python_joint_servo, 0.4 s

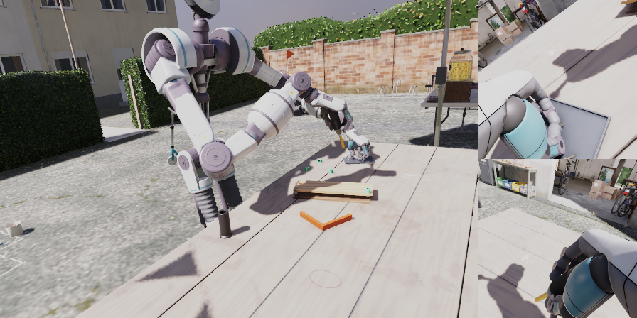R joints 42 13 -52 117 19 -85 59, 555 183 1038, -1 37 -93, 98 18 6, 25, tips 23 36 153, 34 79 153, 8 82 153. L joints 2 67 -24 91 72 -25 -6, 527 549 761, 4 -6 -100, -98 21 -5, 0, tips 24 -50 132, 28 -67 135, 9 -55 83. Torso joints 569. Base. Camera 1056 -1065 1352, -61 73 -31, 78 61 -11
right.servo_j([0.732, 0.222, -0.900, 2.040, 0.326, -1.479, 1.038])
right.gripper.move(0.025)
right.move_thumb(0.023, 0.036, 0.153)
right.move_index(0.034, 0.079, 0.153)
right.move_middle(0.008, 0.082, 0.153)
left.servo_j([0.037, 1.178, -0.410, 1.587, 1.262, -0.428, -0.109])
left.gripper.move(0.000)
left.move_thumb(0.024, -0.050, 0.132)
left.move_index(0.028, -0.067, 0.135)
left.move_middle(0.009, -0.055, 0.083)
torso.move(0.569)
base.move(0.000, 0.000, 0.000)

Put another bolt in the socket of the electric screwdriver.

right.servo_j([0.733, 0.221, -0.900, 2.041, 0.327, -1.481, 1.038])
right.gripper.move(0.009)
right.move_thumb(0.025, 0.062, 0.144)
right.move_index(0.032, 0.068, 0.150)
right.move_middle(0.008, 0.069, 0.147)
left.servo_j([0.027, 1.197, -0.400, 1.607, 1.258, -0.432, -0.086])
left.move_thumb(0.025, -0.052, 0.132)
left.move_index(0.028, -0.064, 0.134)
left.move_middle(0.009, -0.056, 0.081)
